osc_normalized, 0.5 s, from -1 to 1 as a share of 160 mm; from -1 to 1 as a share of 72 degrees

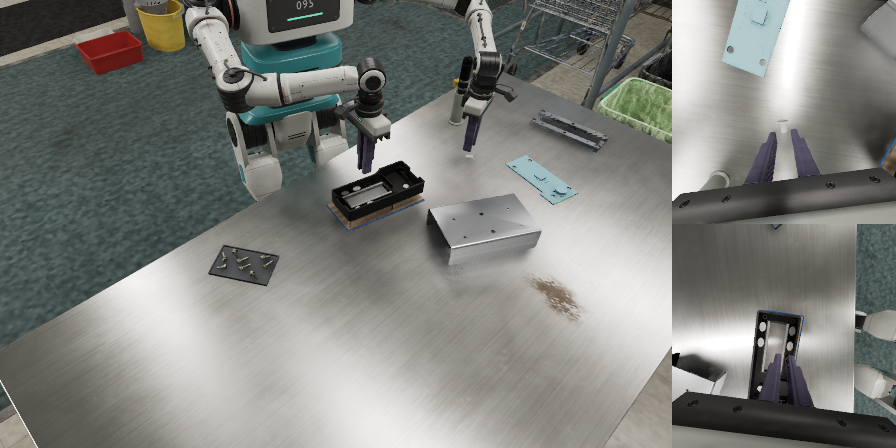R 474 16 891, 0 -1 -100, -100 -8 0, 11. L 424 402 809, 0 0 -100, 57 -82 0, 26. Base. Camera 1407 -530 1745, -64 32 -70, 44 90 1

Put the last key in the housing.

[0.000, 0.000, 0.000, 0.000, 0.000, 0.000, 0.83, 0.000, -0.001, -0.206, 0.000, 0.000, 0.000, 0.59, 0.000, 0.000, 0.000]
